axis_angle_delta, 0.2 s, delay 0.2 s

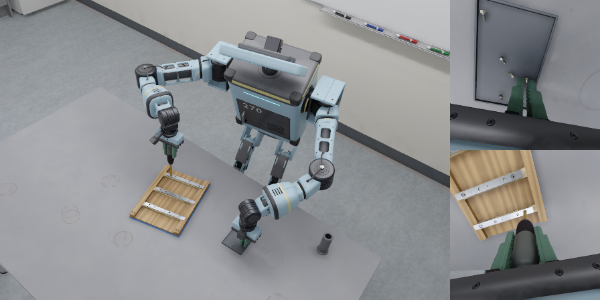R 466 -264 932, 0 0 -100, 0 -100 0, 31. L 607 179 775, 0 0 -100, 12 99 0, 7. Base. Camera 1515 462 2212, -65 -29 -70, -47 88 7

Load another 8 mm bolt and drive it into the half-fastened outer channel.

right position: 0.0 0.0 0.1; rotation: 0.42 -0.89 0.18 0.1; gripper: 0.0
left position: 0.0 0.0 -0.1; gripper: 0.0
base: 0.0 0.0 0.0
